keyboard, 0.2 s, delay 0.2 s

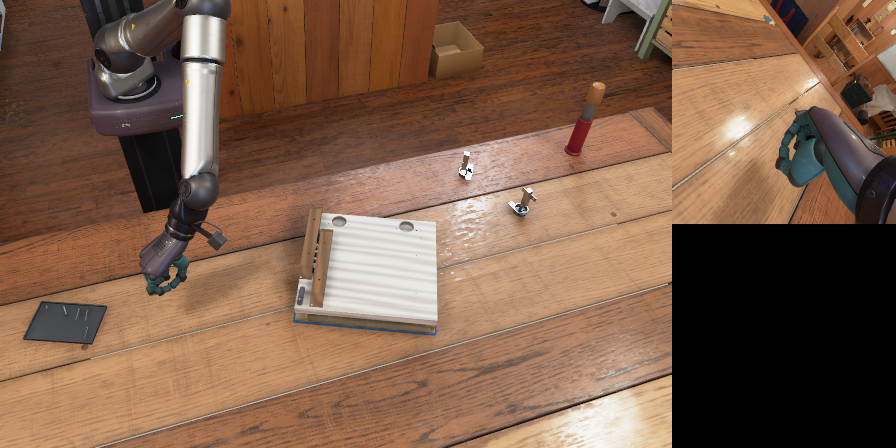R -332 995 726, 0 100 1, -77 0 -64, 0, tips 18 40 106, 19 54 107, 6 44 68, -10 42 60, -22 40 55. Base. Camera 1087, 1 74 68, 100 -1 0

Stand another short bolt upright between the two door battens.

> d20 r1 w7 q8 thumb 0 1 0 index 0 2 2
